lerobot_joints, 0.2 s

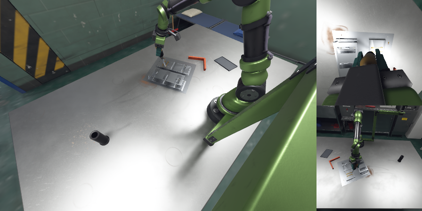R joints -19 28 -17 91 -12 55 -51, 506 30 147, 26 -8 -96, 61 -76 23, 37. Camera 31 455 531, 39 -35 -85, -66 -75 0
{"j1.pos": -18.6, "j2.pos": 28.0, "j3.pos": -16.8, "j4.pos": 91.3, "j5.pos": -12.1, "j6.pos": 55.0, "j7.pos": -51.3, "grip.pos": 40}

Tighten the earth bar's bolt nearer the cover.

{"j1.pos": -18.6, "j2.pos": 27.9, "j3.pos": -16.8, "j4.pos": 91.2, "j5.pos": -12.1, "j6.pos": 55.2, "j7.pos": -51.4, "grip.pos": 29}
